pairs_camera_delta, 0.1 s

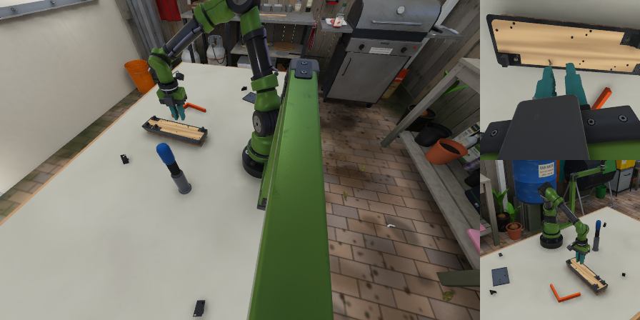R -263 -191 699, 0 62 79, -100 -4 3, 18. Camera 540, 0 -62 -78

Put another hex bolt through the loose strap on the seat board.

position x=+16 y=+7 z=-1 rotation rx=+0.0 ry=-6.2 rz=-7.8
